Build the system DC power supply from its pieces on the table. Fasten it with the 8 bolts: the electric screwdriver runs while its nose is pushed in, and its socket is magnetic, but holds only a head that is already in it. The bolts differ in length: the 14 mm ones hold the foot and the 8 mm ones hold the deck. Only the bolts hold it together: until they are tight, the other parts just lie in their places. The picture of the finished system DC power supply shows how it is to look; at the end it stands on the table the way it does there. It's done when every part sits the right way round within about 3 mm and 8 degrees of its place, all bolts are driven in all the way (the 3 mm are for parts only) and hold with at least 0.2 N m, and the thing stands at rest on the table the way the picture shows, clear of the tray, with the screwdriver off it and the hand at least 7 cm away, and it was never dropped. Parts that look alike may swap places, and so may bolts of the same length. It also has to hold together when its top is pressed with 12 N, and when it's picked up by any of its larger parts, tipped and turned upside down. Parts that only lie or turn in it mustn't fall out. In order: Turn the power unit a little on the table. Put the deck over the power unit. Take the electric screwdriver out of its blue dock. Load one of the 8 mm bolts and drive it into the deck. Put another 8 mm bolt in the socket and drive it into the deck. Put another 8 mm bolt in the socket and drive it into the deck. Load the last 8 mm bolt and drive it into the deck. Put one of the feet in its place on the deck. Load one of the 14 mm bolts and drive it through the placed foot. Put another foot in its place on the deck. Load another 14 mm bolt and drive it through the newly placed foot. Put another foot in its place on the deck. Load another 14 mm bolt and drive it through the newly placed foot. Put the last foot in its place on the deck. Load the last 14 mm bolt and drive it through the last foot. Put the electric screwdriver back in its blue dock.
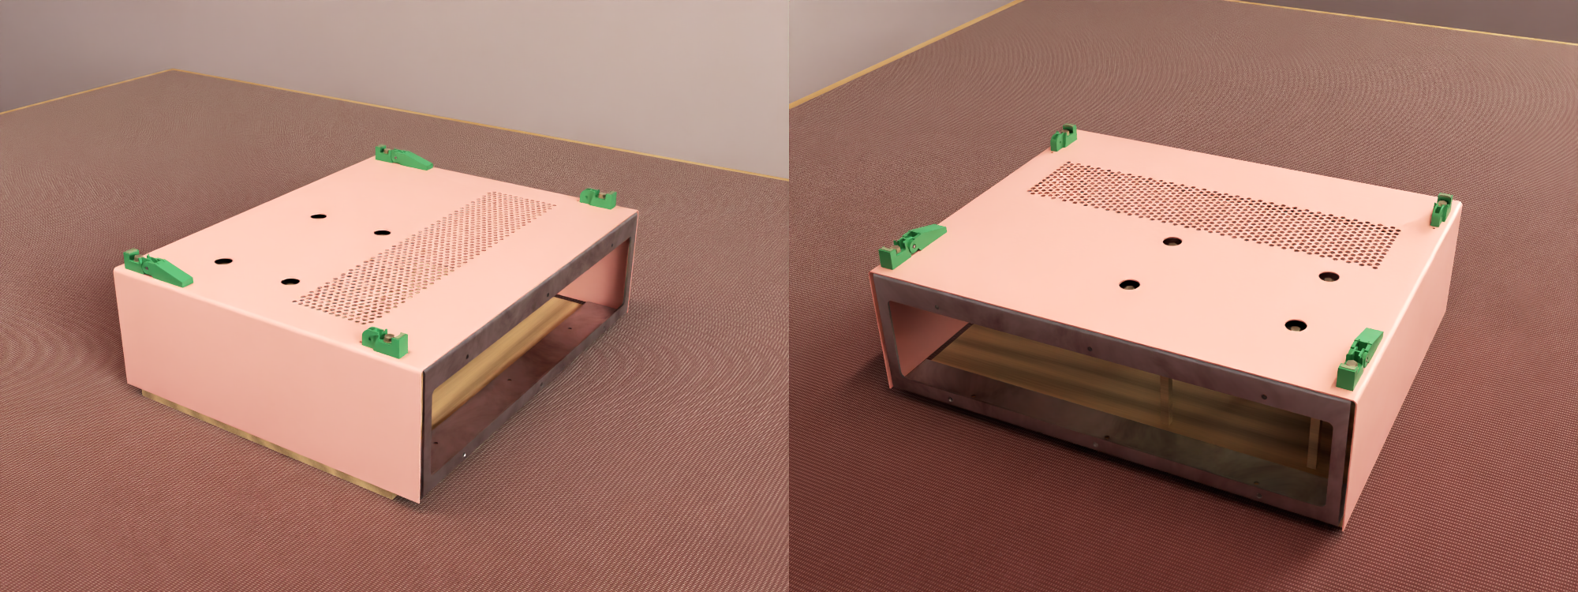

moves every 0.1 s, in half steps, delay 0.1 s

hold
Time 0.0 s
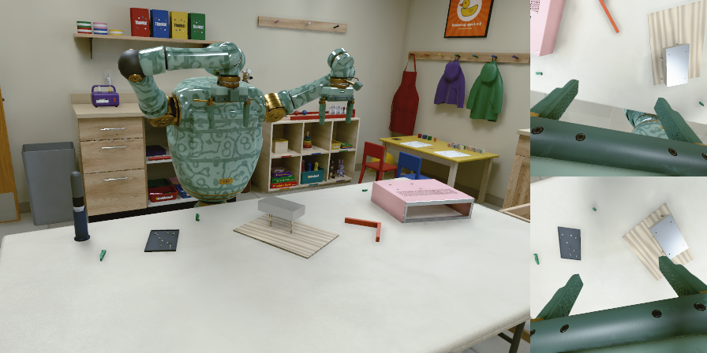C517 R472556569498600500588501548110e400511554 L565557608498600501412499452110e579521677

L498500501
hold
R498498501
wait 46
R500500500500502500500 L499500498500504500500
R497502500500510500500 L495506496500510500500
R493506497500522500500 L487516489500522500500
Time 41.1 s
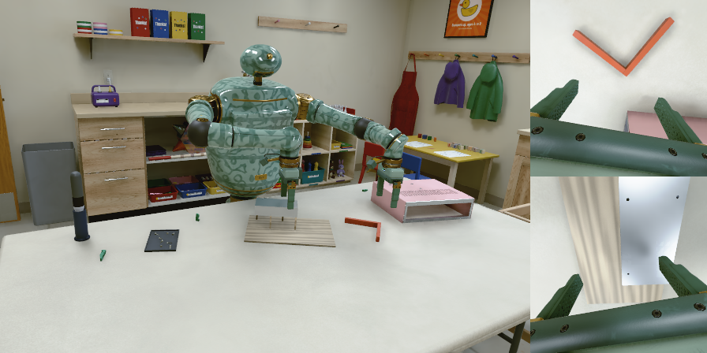C517 R529620571500600498485502599110e460561563 L619620582502600501485499599110e615569657

B503568509
B503569509
B503569509
B503568509
B504567509
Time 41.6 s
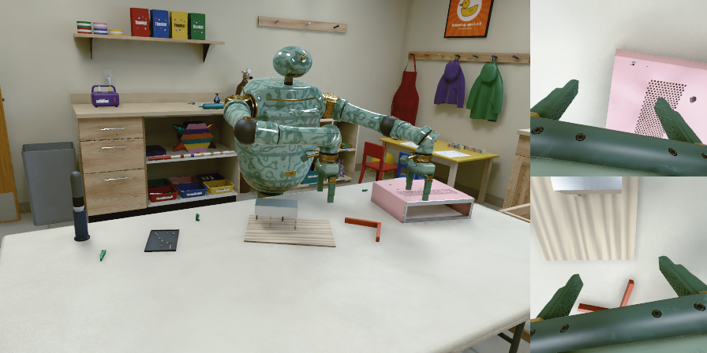C517 R565620589500600498482502598110e496561579 L655620604502600501482499598110e648569679

B504565509
B503562508
B502558507
B502554507
B503549507
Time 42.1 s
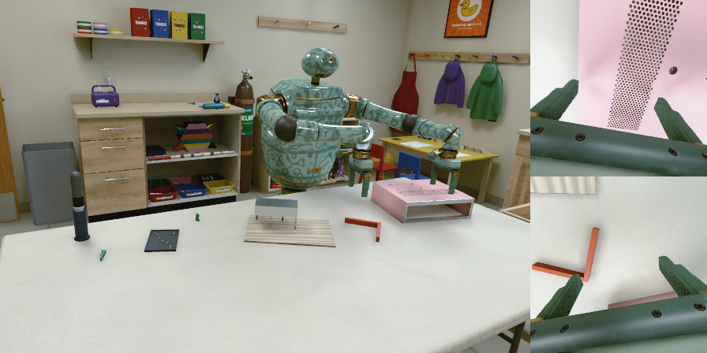C517 R597619607500600498479502598110e528561595 L686620625501600501479499598110e676569698

B503543506
B502537505
B501531504
B501524503
B501517502
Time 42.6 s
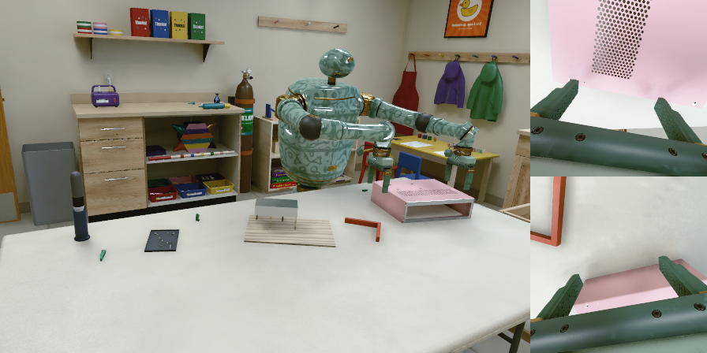C517 R616619619500600498477502597110e546561604 L705620638501600501477499597110e693569710

B501510501
hold
hold
hold
hold
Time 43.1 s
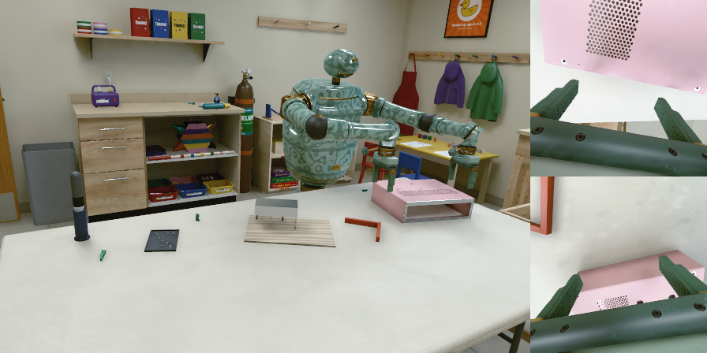C517 R619620621500600498477502597110e549561605 L709620640502600501477499597110e695569712

hold
hold
hold
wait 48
R501500502 L500500503
R508506504 L499508508500498500500
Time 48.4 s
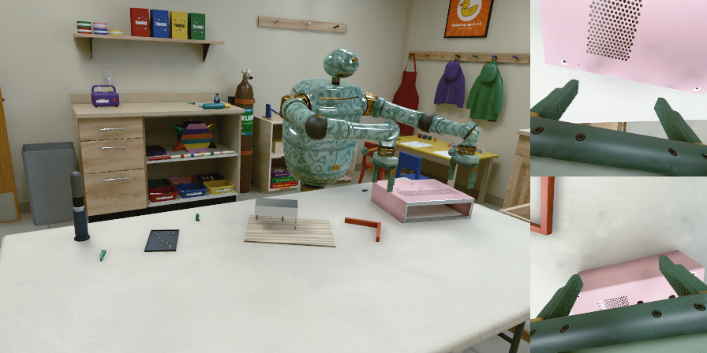C517 R620620621500600498477502597110e549561605 L709620640502600501477499597110e695569712

R516516508500498500500 L499520513
R520528510500496500500 L501534514500498500500
R521538512 L502546513500496500500
R514548509 L500550507
R506554505 L497550500
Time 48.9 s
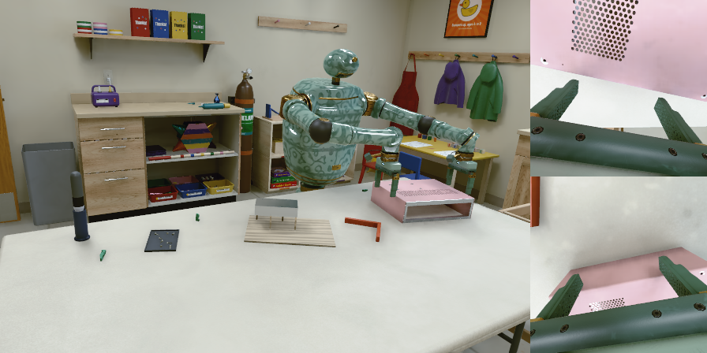C517 R624628623499600498475501597110e554566607 L709630643501600502474499597110e695574715

R503552500 L493544497
R503542500 L493536497
R504526502 L494522499
R502514503 L494510499
R501506502
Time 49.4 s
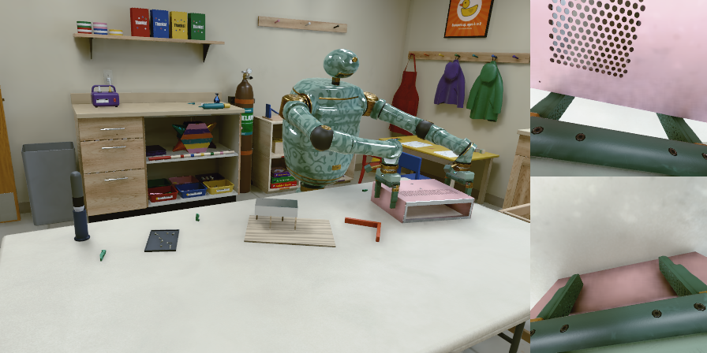C517 R625638623500600499475501597110e555572609 L708638642501600502474499597110e693578713

L498500501
hold
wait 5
R500498503 L498500501
R505498504 L496500501
R511498505 L489498498
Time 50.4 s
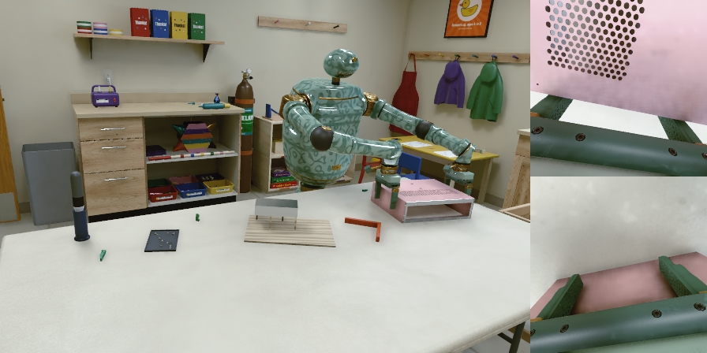C517 R626638624500600498476501597110e555572609 L707638642502600502474499597110e693578714

R514498502500498500500 L486498498
R518498504 L482500496
R521498505 L479500495
R524498505 L476500495
L475500493
hold
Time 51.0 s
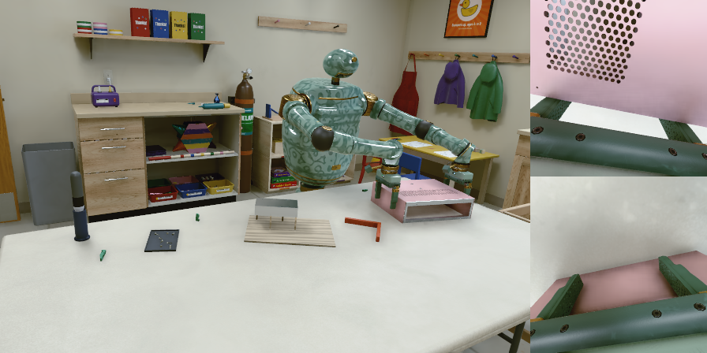C517 R626638624499600499476501597110e556572609 L707638642502600502474498597110e693578714

R525498507
hold
hold
hold
Le493514497
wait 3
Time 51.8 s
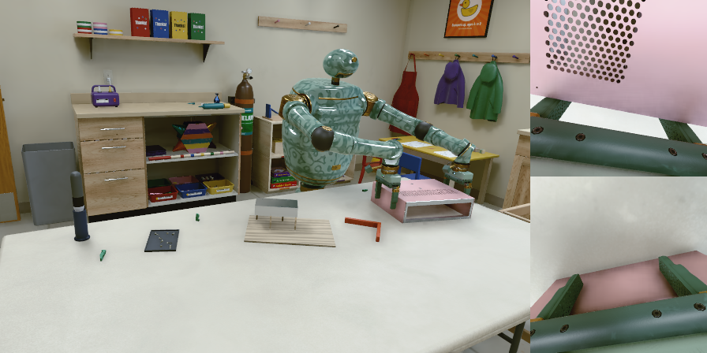C517 R626638624499600499475501597110e556572609 L707638643502600502474498597110e693580714

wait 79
R525498507
R525496507 L477496492
R525492507 L477494492
R525484507 L477486492
R522476506 L476478490
R520466508 L475468489
R517460507 L469464488
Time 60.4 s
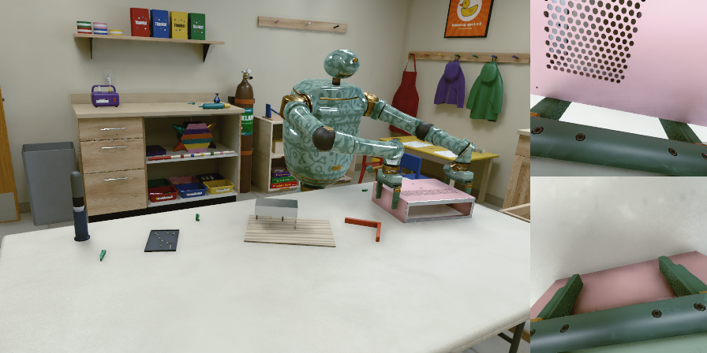C517 R627637624499600499474501597110e557571609 L708637643502600502473498596110e694579715

R519464509 L469468488
R520472508 L471476487
hold
R519482509 L469486488
hold
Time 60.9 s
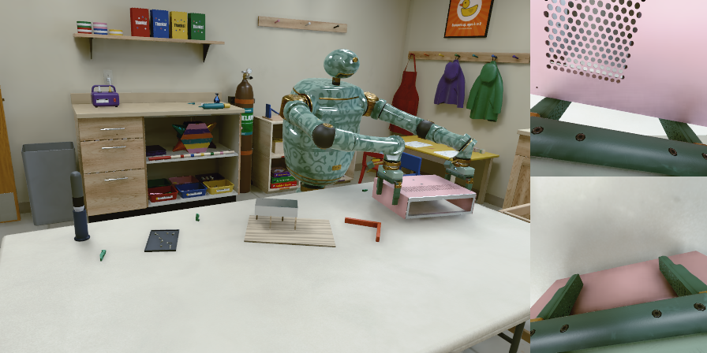C517 R627634623499600499474501597110e556569609 L708633643502600503473498596110e694577715

hold
Re517504507 Le491506491
hold
hold
L469488485
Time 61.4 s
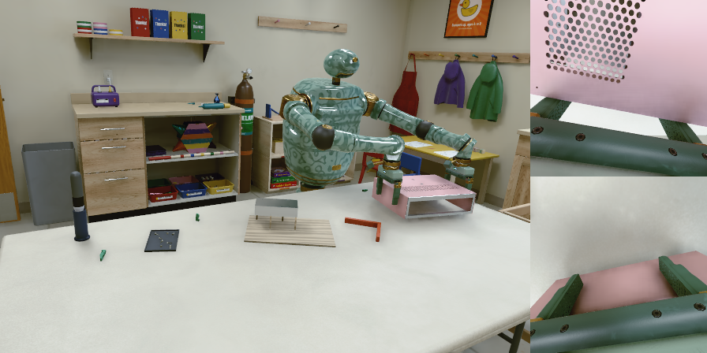C517 R627634623499600499475501597110e556571609 L707633643502600503473498596110e694578715

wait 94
R519482509 L469486488
R519476509 L469480488
R519468509 L469472488
R519452509 L471458487
R519440509 L471444487
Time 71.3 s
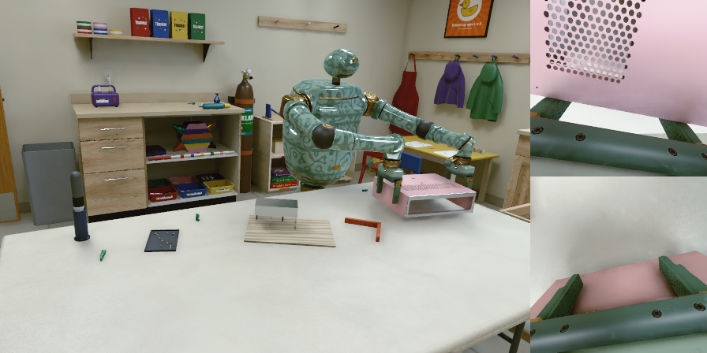C517 R627630623499600499475501597110e556569609 L707630643502600503473498596110e694577715

R519428506 L471432487
R517422507 L469426488
R516420505 L468426486
R515426504 L468430484
R512436496499498498500 L465438479
